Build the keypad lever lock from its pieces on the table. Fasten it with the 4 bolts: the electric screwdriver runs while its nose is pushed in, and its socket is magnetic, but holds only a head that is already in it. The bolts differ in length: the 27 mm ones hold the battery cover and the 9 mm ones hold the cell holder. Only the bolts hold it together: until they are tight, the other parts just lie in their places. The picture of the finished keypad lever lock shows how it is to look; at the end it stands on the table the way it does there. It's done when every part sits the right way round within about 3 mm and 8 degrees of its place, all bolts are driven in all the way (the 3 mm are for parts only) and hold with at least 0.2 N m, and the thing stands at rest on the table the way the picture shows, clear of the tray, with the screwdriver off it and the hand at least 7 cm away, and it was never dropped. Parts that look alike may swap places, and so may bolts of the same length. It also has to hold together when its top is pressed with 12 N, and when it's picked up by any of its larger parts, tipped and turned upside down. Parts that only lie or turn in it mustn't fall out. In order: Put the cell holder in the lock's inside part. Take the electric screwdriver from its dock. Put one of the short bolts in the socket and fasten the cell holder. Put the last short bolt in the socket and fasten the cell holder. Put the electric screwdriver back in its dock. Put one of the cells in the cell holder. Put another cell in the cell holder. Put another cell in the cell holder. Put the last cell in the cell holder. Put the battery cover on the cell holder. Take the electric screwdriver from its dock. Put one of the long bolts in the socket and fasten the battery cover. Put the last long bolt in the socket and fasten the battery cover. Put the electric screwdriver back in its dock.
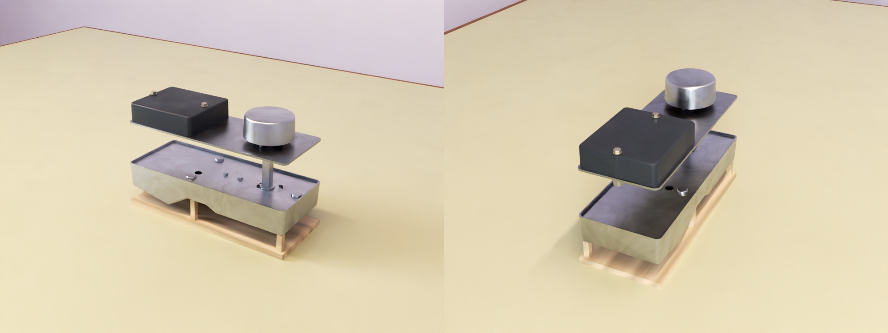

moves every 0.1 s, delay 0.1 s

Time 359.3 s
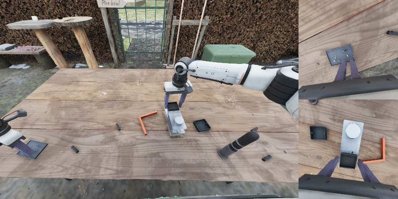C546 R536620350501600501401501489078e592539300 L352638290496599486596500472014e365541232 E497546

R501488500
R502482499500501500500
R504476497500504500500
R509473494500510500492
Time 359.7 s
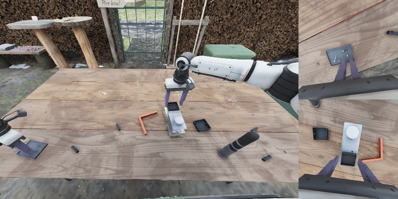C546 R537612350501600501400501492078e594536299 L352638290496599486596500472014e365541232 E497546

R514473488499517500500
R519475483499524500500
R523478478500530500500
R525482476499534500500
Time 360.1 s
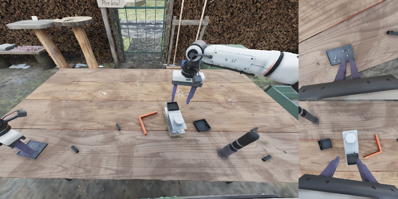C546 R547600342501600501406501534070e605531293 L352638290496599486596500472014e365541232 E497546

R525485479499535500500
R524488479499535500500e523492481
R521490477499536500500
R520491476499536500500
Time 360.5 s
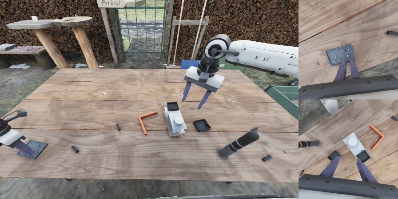C546 R557595332501600500438501578070e616528284 L352638290496599486596500472014e365541232 E497546

R522492477499535500500
R523491478499535500500
R523491478499535500500
R523493478499535500500
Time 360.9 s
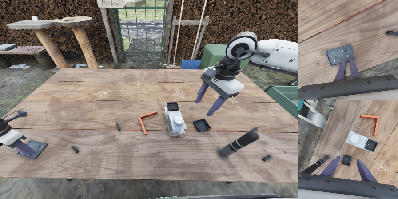C546 R567591324500600499480501598070e625528274 L352638290496599486596500472014e365541233 E497546

R523495477500535500500
R525497476499535499500
R526498475499535500500
R527500474500534500500
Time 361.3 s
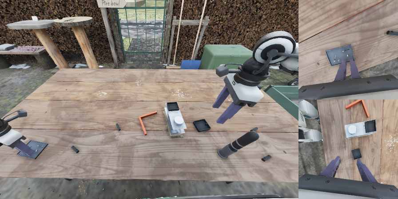C546 R581589312499600499540501591070e633530260 L352638290496599486596500472014e365541233 E497546

R528503472499532500500
R524507475499527500500
R517512481499519500500
R510514489499511499500
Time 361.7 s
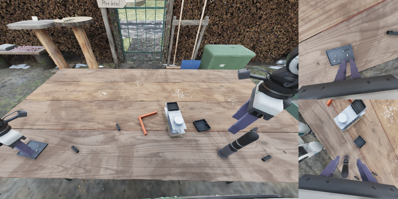C546 R590593302499600499570502571070e638534245 L352638290496599486596500472014e365541233 E497546

R505513496500505499500
R502510500
R501506501
R500503501
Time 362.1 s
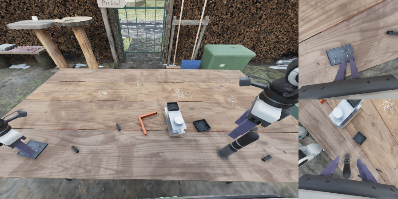C546 R591597302500600499572501569070e639535243 L352638290496599486596500472014e365541232 E497546

hold
hold
R500500500
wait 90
R500500500500501500486
R502502497
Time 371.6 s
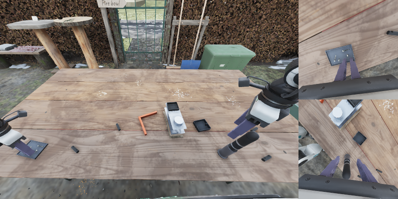C546 R591597301500600499573501569070e639535243 L352638290496599486596500472014e365541233 E497546

R506503494
R511506489
R515510485500500501494
R515510485
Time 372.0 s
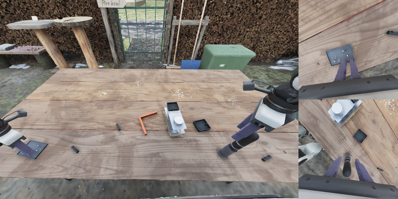C546 R597601296499600499573501569050e640536235 L352638290496599486596500472014e365541232 E497546

R511508488
R508505491e500506487
R506504494
R503502496
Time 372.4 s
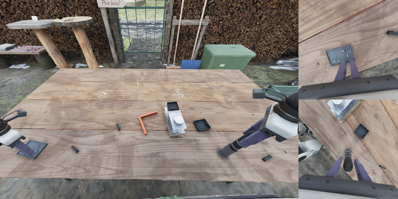C546 R600602293499600499573502569050e640538228 L352638290496599486596500472014e365541232 E497546

R501501498
R500501500
hold
hold
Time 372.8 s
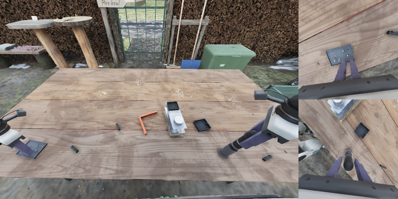C546 R600602292499600499573502569050e640538228 L352637290496599486596500472014e365541232 E497546

R500500500500500500460
R500500500500500500460
R500500500500500500460
hold
R500500500500500500460
R500500500500500500490
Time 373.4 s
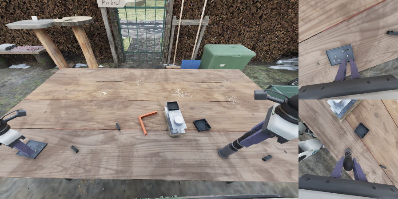C546 R600602292499600499573501569033e640538228 L352637290496599486596500472014e365541232 E497546

R500500500500500500490
R500500500500500500490
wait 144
L500501500500500500496
L500502500
L500503501500501500500
L500504501
L500506501500501500500
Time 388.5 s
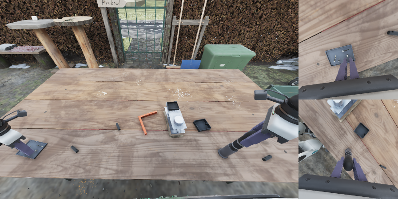C546 R600602292499600499573501569033e640538228 L352638290495599486596500471010e365541233 E497546

L500506502500501500500
L500505502500501500500
L500505501
L500505501
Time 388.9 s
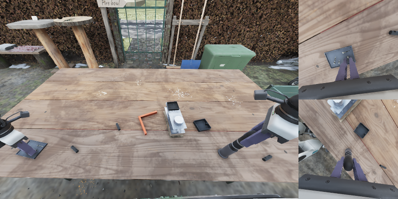C546 R600602292499600499573501569033e640538228 L352641291495599486595500470010e366542234 E497546

L500504500
L500503499
L500503499
L500503499
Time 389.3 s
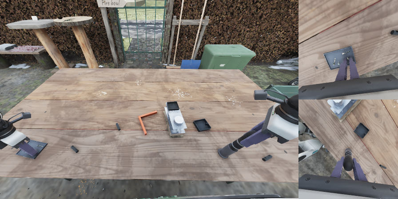C546 R600602292499600499573501569033e640538228 L352642291495599486595500470010e366542235 E497546

L500500500
hold
L500500500
hold
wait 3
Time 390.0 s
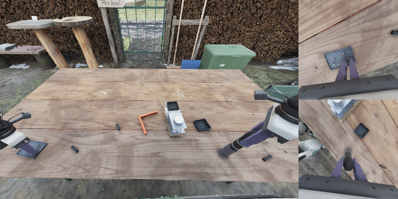C546 R600602292499600499573501569033e640538228 L352642291495599486595500470010e366542235 E497546

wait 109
L500500500500500500497
hold
hold
hold
hold
L500500499500500500497
hold
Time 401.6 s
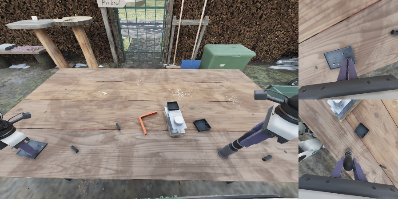C546 R600602292499600499573501569033e640538228 L352642290495599486595500470002e366542235 E497546

L500500500
hold
hold
L500500500500500500504
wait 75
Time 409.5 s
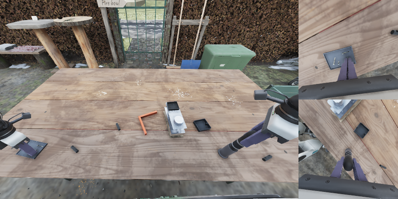C546 R600602292499600499573501569033e640538228 L352642290495599486595500470002e366542235 E497546

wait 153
R500499500 L500499500
R500497500 L500497500
R500491500 L503493500500501500500
R500483500 L507488500500502499500
R500474500 L516485502500503496500
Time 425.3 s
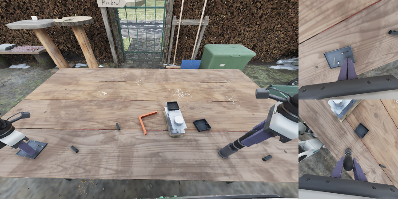C546 R600597292499600499573501569033e640537228 L354638290496599486595499468002e365541233 E497546

R500466501 L527484504499505494500
R498461502 L538485506499508492500
R496460502500499500500 L547489507499510489500
R490463502500496500500 L550492508500512487500
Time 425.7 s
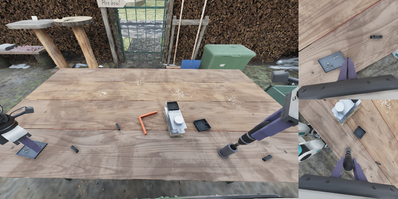C546 R599582293499600499572501569033e640536232 L369633293506599485590488458002e365541233 E497546

R482468504500494500500 L550495508501513485500
R472475506500490500500 L551497508501514484500
R462481507500486500500 L553498507502515484500
R455487507500483500500e488482541 L555498506503515483500
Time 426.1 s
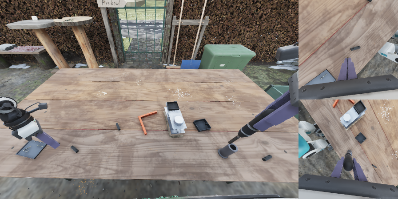C546 R584570296499600499558501581033e638531247 L395631297527595483571468437002e366542238 E497546

R452490508500481500500 L556497506504515482500e503503513
R451492508500480500500 L555497507506515481500
R448494509500478501500 L554496509507515481500
R447495509500477501500 L554496508507515481500
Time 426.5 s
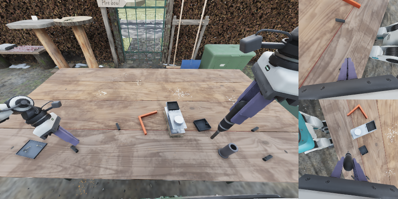C546 R561567300500600498529502596033e629522267 L420629300549585482543458420002e368544244 E497546

R447495510501477501500 L556495508508514480500
R449497510501476501500 L556496506509513480500
R450499509500476500500e462489535 L555497505511513481500
R451500508500477500500 L554498504511512481500
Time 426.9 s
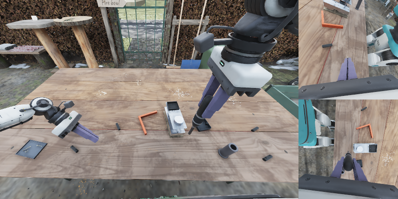C546 R538566304501600498492502600033e612517285 L444628303568571481512463408002e372551252 E497546

R451501509501479501500 L553498505511510482500e512516516
R452503510501480501500 L552497507511509482500
R452505510500481501500 L551498507512508483500
R455508509500485501500 L550499507512507484500
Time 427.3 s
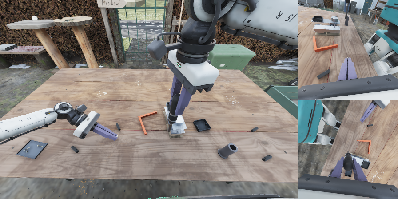C546 R516569308501600498463502593033e592516297 L468629306582554480490479403002e378560259 E497546

R462512507500488500500 L550498507511506486500
R474514505501491500500 L550497505509505487500
R486515503501495501500 L549498503509504489500e521520514
R494513501 L544499501507503491500
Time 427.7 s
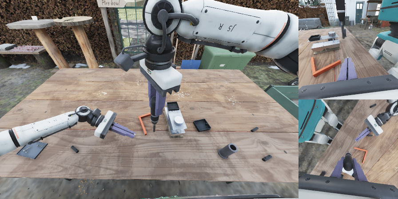C546 R506575309501600499453501588033e581519302 L487628308589541480481494402002e388571265 E497546

R498510501 L538499500505502494500
R500507500 L528499499503501496500
R501504500 L519500498502500498500
R501501500 L514501498
